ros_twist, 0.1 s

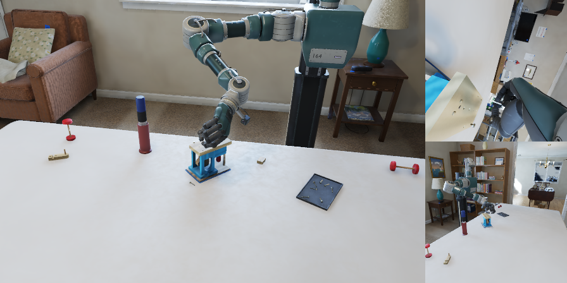R 583 -399 138, 39 -79 -48, 89 45 -1, 2, tips 17 34 106, 18 60 107, 6 44 74, -10 40 66, -21 39 59. Base. Camera 1442 -235 662, -85 -12 -51, -15 99 1

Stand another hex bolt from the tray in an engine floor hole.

twist: {linear: {x: 0.028, y: -0.016, z: -0.017}, angular: {x: 0.93, y: 0.47, z: -0.19}}
gripper: {position: 0.002}
thumb: {thumb_x: 0.000, thumb_y: 0.000, thumb_z: 0.000}
index: {index_x: 0.000, index_y: 0.000, index_z: 0.000}
middle: {middle_x: 0.000, middle_y: 0.000, middle_z: 0.000}
ring: {ring_x: 0.000, ring_y: 0.000, ring_z: 0.000}
little: {little_x: 0.000, little_y: 0.000, little_z: 0.000}
cmd_vel: {linear: {x: 0.000, y: 0.000}, angular: {z: 0.00}}
